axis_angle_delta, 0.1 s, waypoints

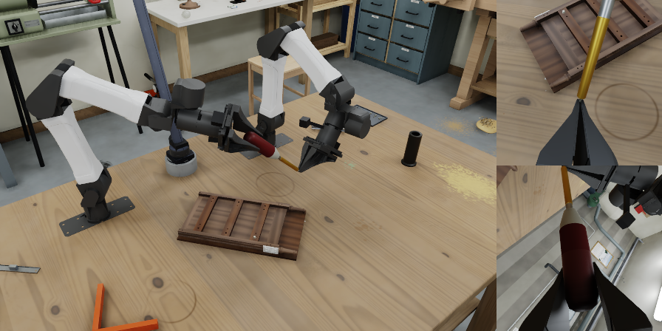R 322 63 234, 68 71 -20, -52 65 56, 35. L 341 203 104, 12 -63 -77, -99 0 -15, 2. Camera 1027 -464 782, -67 47 -58, 59 81 -2

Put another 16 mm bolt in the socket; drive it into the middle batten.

right position: 0.0 0.0 0.0; rotation: -0.41 0.90 0.12 0.4; gripper: 3.0
left position: 0.0 0.2 -0.1; rotation: 0.73 0.05 -0.68 0.6; gripper: 0.1
